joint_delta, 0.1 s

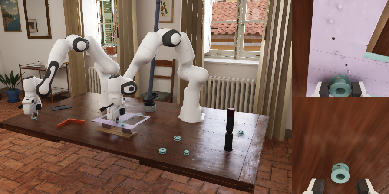R joints -15 36 -14 117 18 29 -158, 563 -660 34, 0 0 -100, -91 -42 0, 44. L joints 31 25 6 126 -6 29 -37, 501 19 85, 0 0 -100, -98 -18 0, 29. Camera 1797 916 669, -85 -45 -27, -46 89 -1

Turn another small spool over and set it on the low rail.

R516504485498517503577500 L499500501499501501499514
